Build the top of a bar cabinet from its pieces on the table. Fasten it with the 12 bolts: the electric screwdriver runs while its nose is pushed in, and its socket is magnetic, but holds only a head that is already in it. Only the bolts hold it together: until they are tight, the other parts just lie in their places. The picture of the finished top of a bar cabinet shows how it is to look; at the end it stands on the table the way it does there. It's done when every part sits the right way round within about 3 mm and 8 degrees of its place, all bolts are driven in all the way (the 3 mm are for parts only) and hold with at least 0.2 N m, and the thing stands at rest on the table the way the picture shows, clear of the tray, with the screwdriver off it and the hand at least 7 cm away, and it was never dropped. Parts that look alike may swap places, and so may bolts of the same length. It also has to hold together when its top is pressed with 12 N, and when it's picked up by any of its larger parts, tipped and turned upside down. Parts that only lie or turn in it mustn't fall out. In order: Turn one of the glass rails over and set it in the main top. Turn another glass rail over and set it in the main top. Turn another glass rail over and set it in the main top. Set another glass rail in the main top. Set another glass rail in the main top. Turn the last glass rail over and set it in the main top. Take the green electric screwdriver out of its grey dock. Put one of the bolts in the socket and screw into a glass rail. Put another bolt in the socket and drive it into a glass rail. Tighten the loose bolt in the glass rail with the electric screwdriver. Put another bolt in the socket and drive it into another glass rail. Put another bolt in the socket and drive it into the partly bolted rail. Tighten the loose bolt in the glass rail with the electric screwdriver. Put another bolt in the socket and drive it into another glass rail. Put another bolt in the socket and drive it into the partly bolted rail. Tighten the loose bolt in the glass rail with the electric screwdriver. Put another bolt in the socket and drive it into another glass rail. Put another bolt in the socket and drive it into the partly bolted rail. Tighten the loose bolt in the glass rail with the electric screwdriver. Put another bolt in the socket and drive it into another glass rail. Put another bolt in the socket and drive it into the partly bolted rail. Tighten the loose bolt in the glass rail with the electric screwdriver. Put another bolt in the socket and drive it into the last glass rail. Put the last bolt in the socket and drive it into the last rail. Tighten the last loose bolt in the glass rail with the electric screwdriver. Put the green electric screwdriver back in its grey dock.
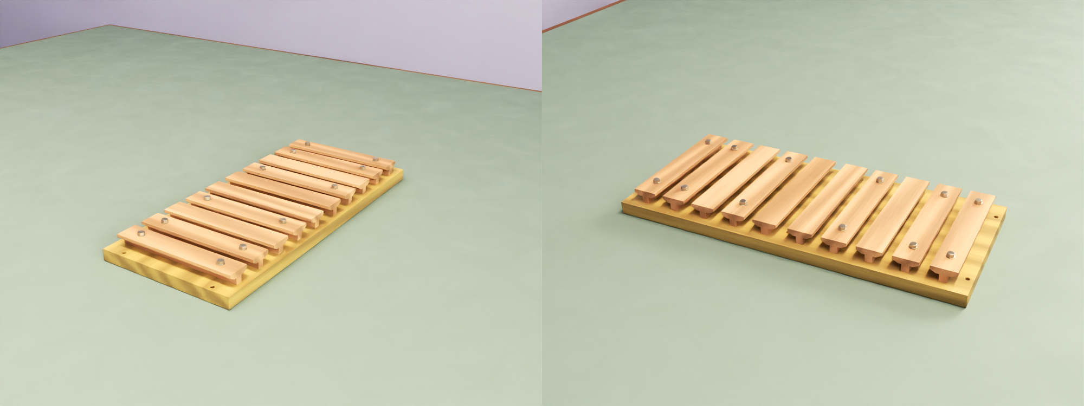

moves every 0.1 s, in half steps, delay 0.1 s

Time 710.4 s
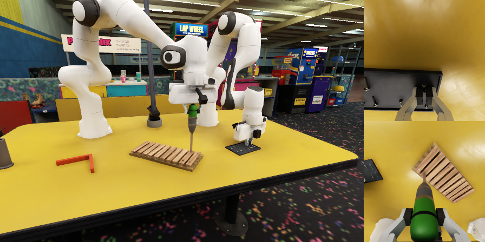C517 R513549432498600502405499470036e412449471 L588599464501600500584500554005e573450512

L496502505
L496502505
L496500505
hold
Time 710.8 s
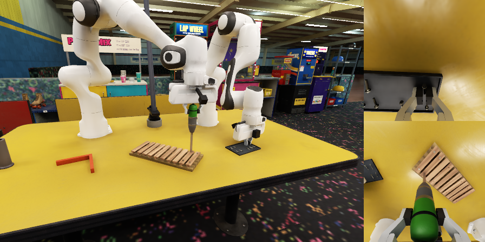C517 R513549432498600502405499469036e412449471 L587599464501600500584500554005e573450512

L499502502
hold
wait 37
L500500500500500500495
R498506499
